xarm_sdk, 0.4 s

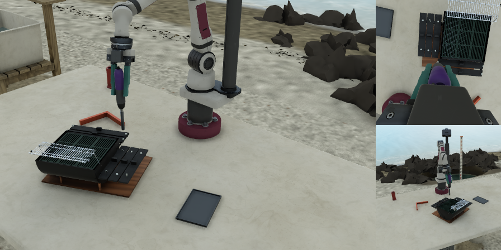R 360 -50 270, 23 12 -97, 43 -90 -1, 29. Camera 1178 902 839, -68 -55 -49, -64 77 1
arm.set_servo_cartesian([360.4, -50.0, 270.4, -179.5, -14.9, 25.3])
arm.set_gripper_position(312)

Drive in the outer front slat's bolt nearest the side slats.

arm.set_servo_cartesian([358.6, -50.6, 246.5, -179.5, -14.9, 25.3])
arm.set_gripper_position(2)
